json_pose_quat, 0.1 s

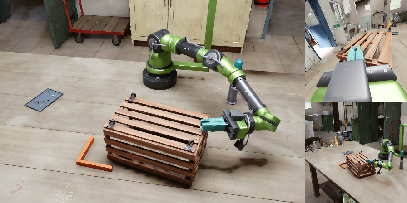R 496 218 175, 30 -95 7, -95 -30 -1, 6. Camera 1207 175 805, -78 -14 -61, -17 99 -1
{"arm": {"position": [0.496, 0.218, 0.175], "rotation": [0.431, 0.547, -0.407, 0.591], "gripper": 0.006}}

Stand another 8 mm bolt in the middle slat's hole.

{"arm": {"position": [0.497, 0.217, 0.169], "gripper": 0.004}}
